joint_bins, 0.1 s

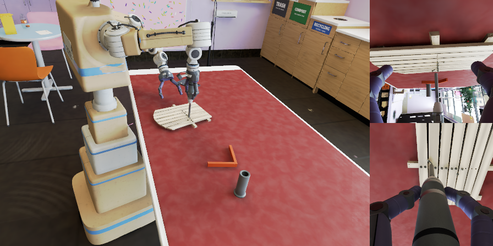R joints 101 31 -110 104 -72 3 72, 395 -236 166, 4 2 -100, 0 100 2, 25, tips 0 -19 145, 0 23 146. L joints 77 14 -118 78 -16 14 -26, 394 -27 74, -3 -71 -70, 100 -5 1, 109, tips 0 63 146, 0 -62 147. Torso joints 534. Base. Camera -248 -1185 758, 45 70 -56, 86 -51 6

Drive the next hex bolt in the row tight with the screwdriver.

128 127 128 126 128 129 127 22 128 128 128 128 128 128 128 128 128 128 128 128 128 220 128 128 128 128 128 128 128 128 128 128
